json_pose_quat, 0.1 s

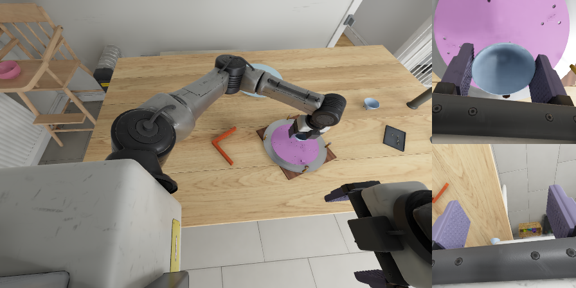R 375 57 345, 0 0 -100, 0 -100 0, 94. L 529 400 79, 2 17 -98, 99 -11 0, 66. Base. Camera 165 66 627, 4 49 -87, 100 -8 0
{"right": {"position": [0.375, 0.057, 0.345], "rotation": [0.001, 1.000, 0.000, 0.000], "gripper": 0.094}, "left": {"position": [0.529, 0.400, 0.079], "rotation": [0.059, -0.743, -0.663, -0.064], "gripper": 0.066}, "base": [0.000, 0.000, 0.000]}

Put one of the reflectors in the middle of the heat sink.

{"left": {"position": [0.531, 0.401, 0.074], "rotation": [0.058, -0.745, -0.661, -0.063], "gripper": 0.055}}
